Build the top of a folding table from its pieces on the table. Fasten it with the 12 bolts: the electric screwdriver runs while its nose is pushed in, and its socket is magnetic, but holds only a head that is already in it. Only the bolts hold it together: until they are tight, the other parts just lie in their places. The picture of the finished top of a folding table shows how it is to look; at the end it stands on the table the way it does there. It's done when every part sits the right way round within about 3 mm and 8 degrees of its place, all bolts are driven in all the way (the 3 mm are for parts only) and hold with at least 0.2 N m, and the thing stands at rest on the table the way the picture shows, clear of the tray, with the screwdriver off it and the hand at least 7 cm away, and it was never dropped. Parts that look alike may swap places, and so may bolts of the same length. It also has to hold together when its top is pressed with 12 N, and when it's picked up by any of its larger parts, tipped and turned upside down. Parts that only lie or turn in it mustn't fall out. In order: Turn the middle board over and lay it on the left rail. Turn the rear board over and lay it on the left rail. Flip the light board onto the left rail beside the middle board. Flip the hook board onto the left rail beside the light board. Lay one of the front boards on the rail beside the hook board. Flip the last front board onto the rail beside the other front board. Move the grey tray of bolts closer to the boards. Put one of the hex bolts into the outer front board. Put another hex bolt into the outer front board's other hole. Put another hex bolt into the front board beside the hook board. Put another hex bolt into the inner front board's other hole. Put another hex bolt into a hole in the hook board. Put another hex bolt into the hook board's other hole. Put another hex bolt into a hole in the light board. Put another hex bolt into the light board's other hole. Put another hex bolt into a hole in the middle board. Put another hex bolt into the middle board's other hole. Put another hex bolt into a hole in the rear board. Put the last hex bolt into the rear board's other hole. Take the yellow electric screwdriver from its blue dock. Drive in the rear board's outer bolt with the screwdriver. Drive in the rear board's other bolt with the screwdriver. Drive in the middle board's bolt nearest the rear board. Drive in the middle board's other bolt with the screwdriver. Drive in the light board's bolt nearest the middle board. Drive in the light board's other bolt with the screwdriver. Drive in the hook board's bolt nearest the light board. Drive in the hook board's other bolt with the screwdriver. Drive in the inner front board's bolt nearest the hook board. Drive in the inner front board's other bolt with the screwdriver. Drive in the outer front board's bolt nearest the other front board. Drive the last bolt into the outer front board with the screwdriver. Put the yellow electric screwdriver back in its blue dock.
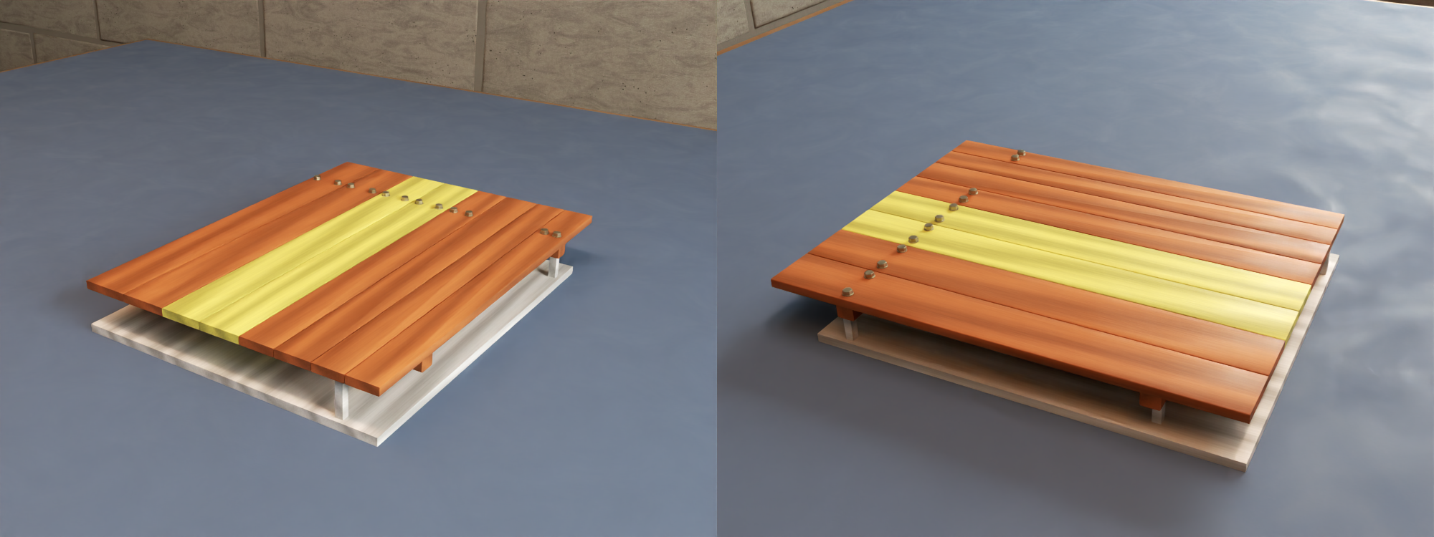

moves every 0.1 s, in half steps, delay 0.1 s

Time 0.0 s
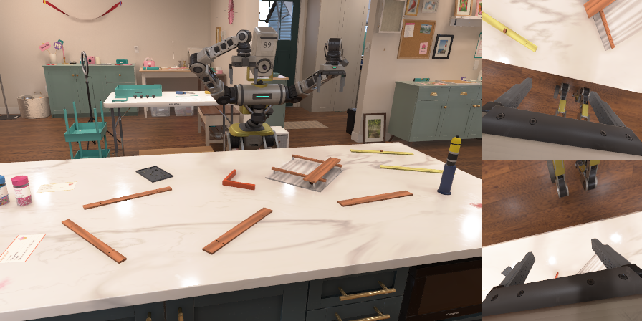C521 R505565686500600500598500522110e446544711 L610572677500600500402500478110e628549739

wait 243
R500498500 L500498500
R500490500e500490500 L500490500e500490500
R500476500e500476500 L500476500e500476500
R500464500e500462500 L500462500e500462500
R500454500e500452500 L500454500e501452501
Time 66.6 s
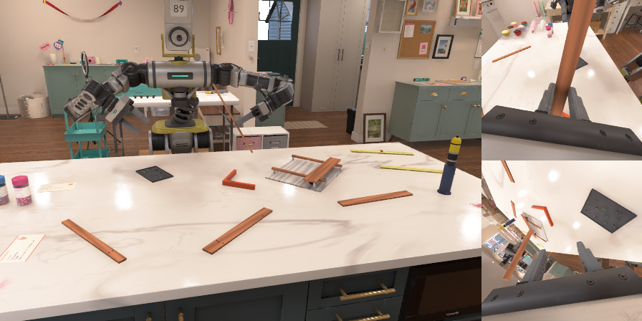C521 R404596574568572515427564522057e324584618 L502593586418555482490518598026e553563669

R404550500473478548500 L602540518536476471500
R404548500476476548500 L602540521534474469500
R402544499477476550500 L602540521533474468500
R405540496482476549500 L602542521530472468500
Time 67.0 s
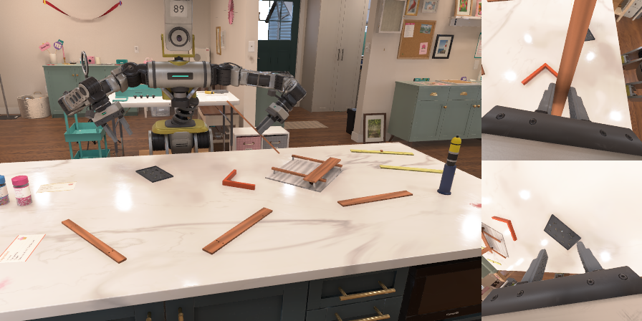C521 R385606575540591509408540501057e319580621 L522601590434573485475498597026e553560670

R417534497486478545500 L604542523530470468500
R431526498490482536500 L606542523527468467500
R453516499493488525500 L608540521523466466500
R470510500496492517500 L607538520520466466500e499488496
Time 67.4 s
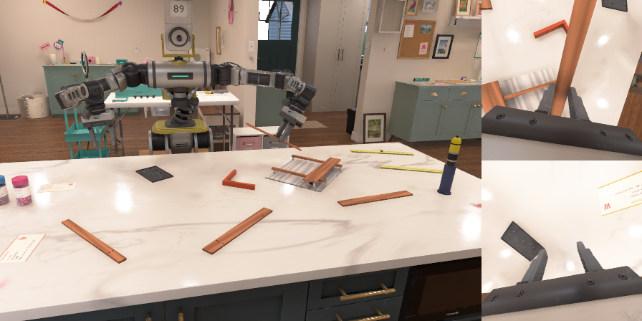C521 R366614574505600501402505481057e315576625 L547611595459591491449486585026e553558670

Re499500501 L604536520519466464500
R497502500 L602538518516466464500
L595538516513466467500e498502489
L583536514510472472500
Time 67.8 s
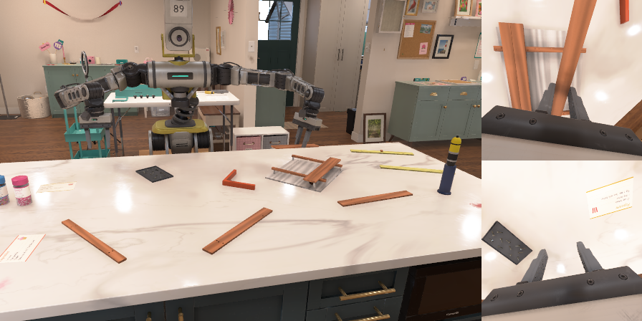C521 R363615574500600500402500478057e315576625 L567618599482598496428490569026e553558669

L560536510505480479500
L538536506504486486500
L517526501500494492500
L504516499500498497500
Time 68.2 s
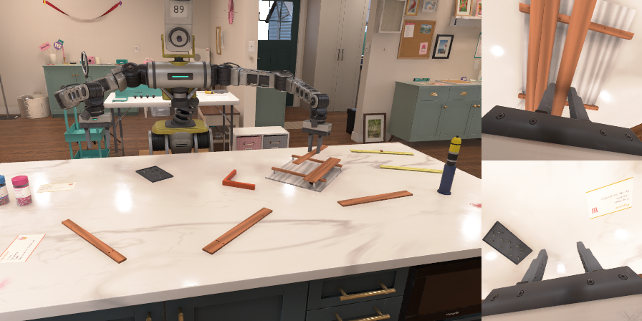C521 R363614574500600500402500479057e315576625 L581626601498600500417499556026e552559666

L500508500
L500504500500500500500
hold
hold
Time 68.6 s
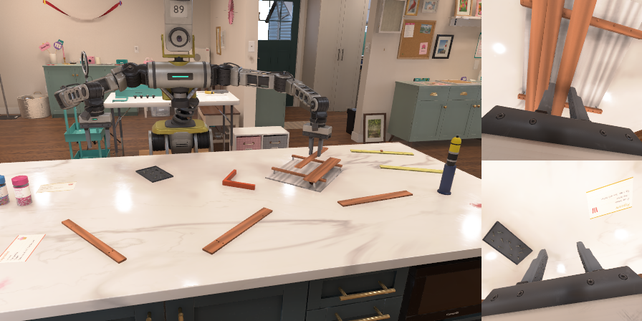C521 R363614574500600500402500479057e315576625 L582628601500600500416500555026e552560666

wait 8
L500504497
L502512496
L506524492
L509532489
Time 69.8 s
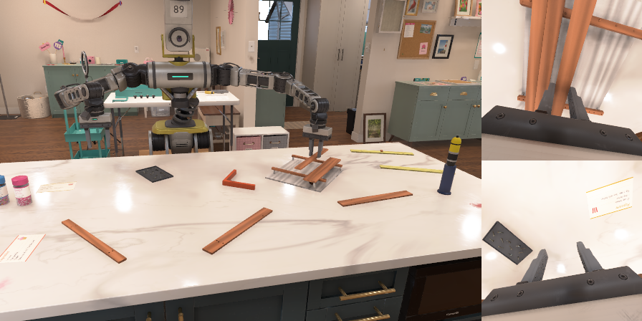C521 R363614574500600500402500479057e315576625 L582630601500600500416500555026e552560665

L508532490
L505528493
L502520496
L500512497
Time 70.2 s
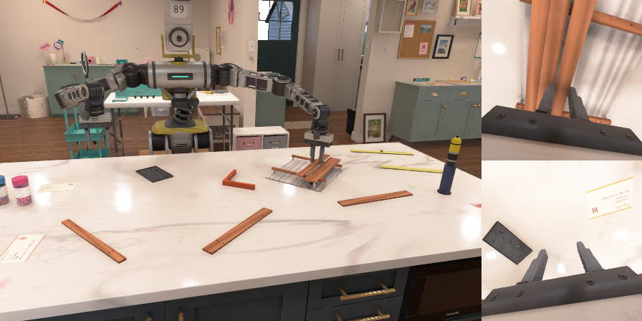C521 R363614574500600500402500479057e315576625 L584637599500600500416500555026e550564661

L503504497
L506500497
hold
hold
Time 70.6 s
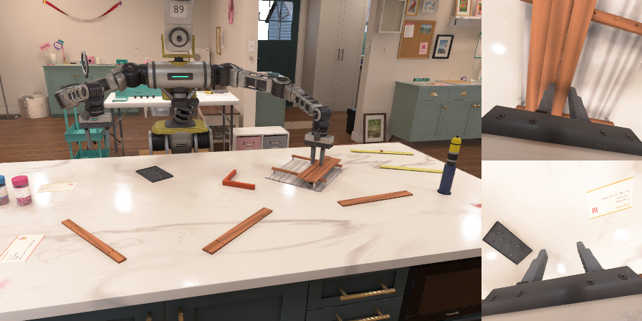C521 R363614574500600500402500479057e315576625 L584637598500600500416500555026e549565659

hold
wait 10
L500500500500500500515
hold
hold
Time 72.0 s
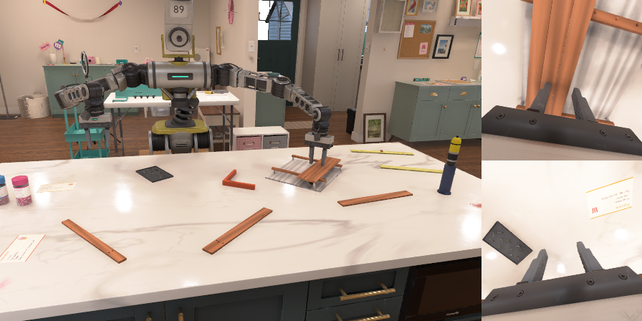C521 R363614574500600500402500479057e315576625 L584637598500600500416500555041e549565659

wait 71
L500494500
L500486500
L503472503
L508464509502502496500
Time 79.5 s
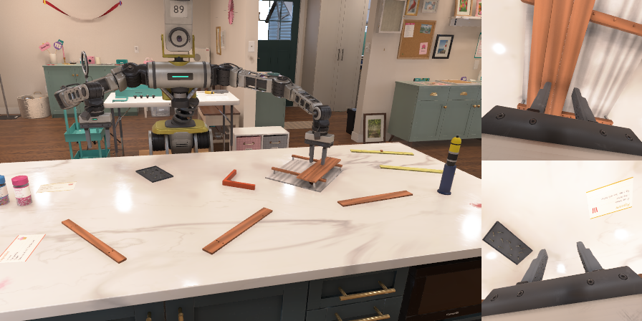C521 R363614574500600500402500479057e315576625 L584635599500600500416500555041e549564659

L520460522505508493500
L532462539506514489540
L545470559509518484540
L555478574512522481540
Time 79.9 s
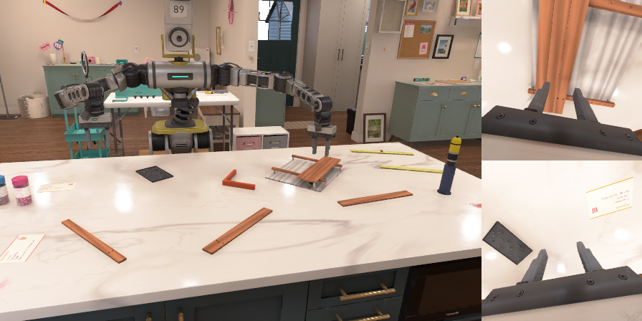C521 R363614574500600500402500479057e315576625 L591626607509600504422505562077e553559667

L561482580514524480523
L561486583517526480500
L561488583518526478500
L561488583518524478500
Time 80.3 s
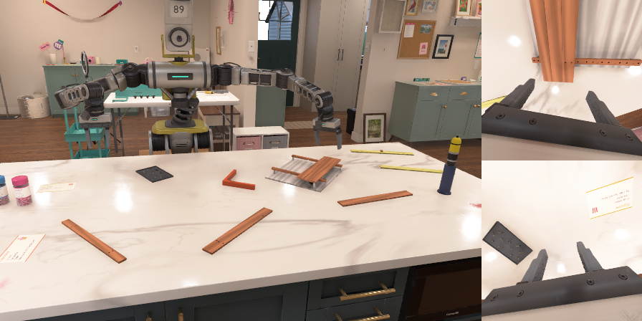C521 R363614574500600500402500479057e315576625 L604623624526596512436508577100e555557680

L559484584520524480500
L559482584521524481500
L553484574519520483500
L545488559518516487500
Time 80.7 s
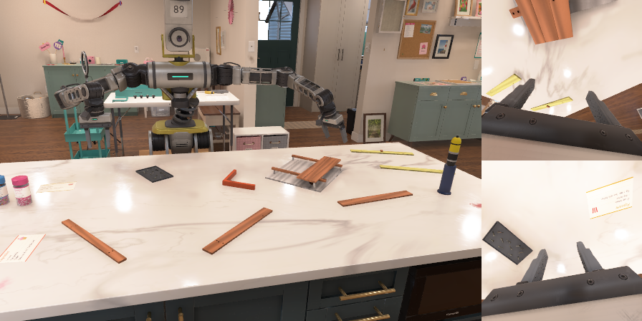C521 R363614574500600500402500479057e315576625 L615620640540590519450504587100e556557689

L532492541513512491500
L520496525507508493500
L511498512
L504500504501500499500
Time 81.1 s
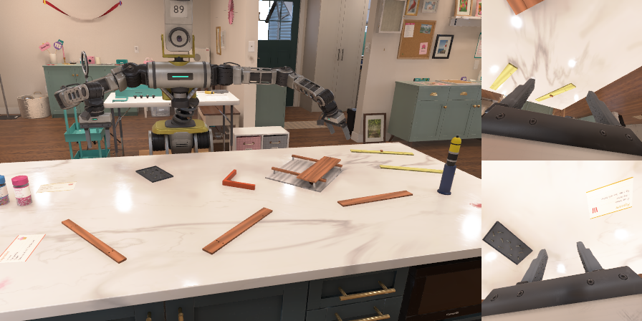C521 R363614574500600500402500479057e315576625 L622619648548585522457500590100e556556694

hold
hold
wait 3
L499500499 B499500498
R494500503 L498500491500502500500 B496500492
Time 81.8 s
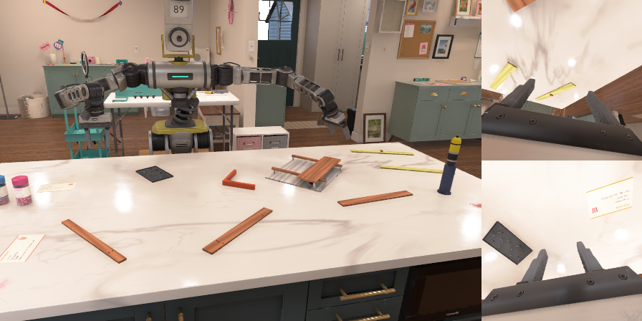C521 R363614574500600500402500479057e315576625 L622619648548585523457500590100e556556694

R485500508500504500500 L494500476500504500500 B491500484
R477500513500506500500 L491498463500506500500 B487500475
R472500517500506500500 L487498455500506500500e499494466 B483501467
R471500518500506500500 L484500452500506500500 B479501460
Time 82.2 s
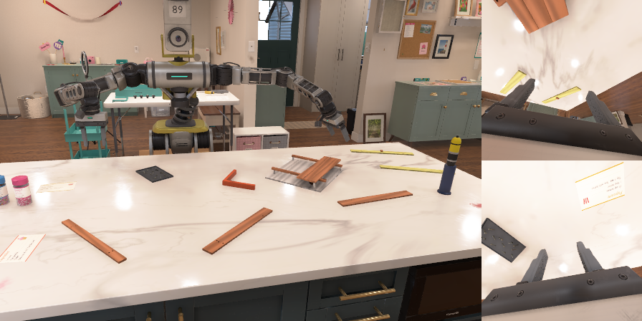C521 R355614582500600500401500485057e309574635 L618619638549585519464500593100e555557688

R472500520500508500500 L483500454500506500500 B475501453
R475500520500508500500 L480500456500508500500 B472501446
R476500519500506500500 L481498458500508500500 B469502440
R479500519500506500500 L479500462500506500500 B466502435
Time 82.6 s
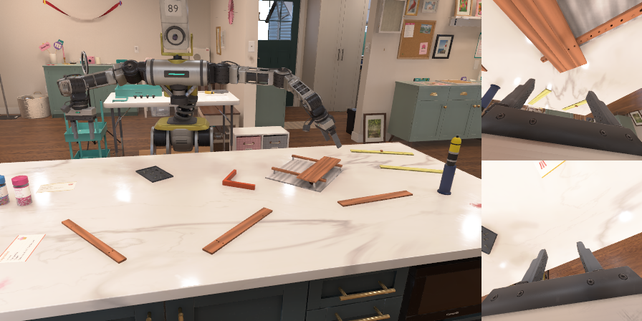C521 R334614607500600500400500505057e298568669 L602619612552585510482500598100e551556674

R482498519500506500500 L479500468499504499500 B463502430
R483498518 L479498473499504499500 B461502425
R486500518500504500500 L481498476500506500500 B459503422
R492500515500504500500 L483500481 B458504420
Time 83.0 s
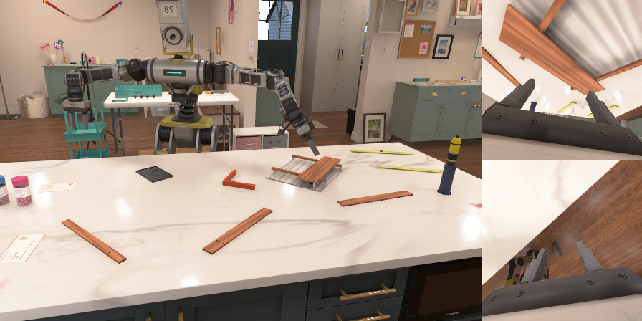C521 R313614648500600500404500529057e293563717 L575618586553585497506500600100e540557659

R495500512 L485500486 B457504418
R495500510500502500500 L489500491500502500500 B457503417
R495500507 L490500492 B457503416
B457503417
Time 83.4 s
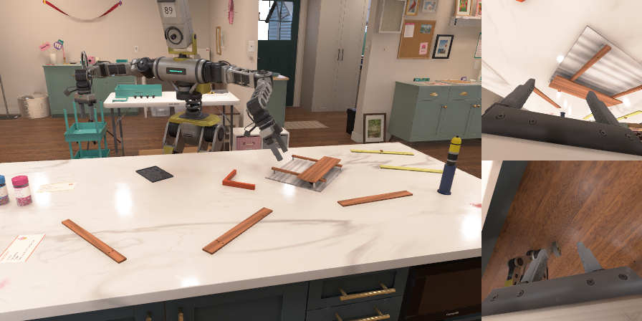C521 R304614698500600500415500553057e303559770 L539618569550585483533500594100e525557647

L500502500 B457503419
R502498496 L508500503 B459503422
R503500492 L512500505 B461503424
R502500487500498500500 L517502504500498500500 B463503428
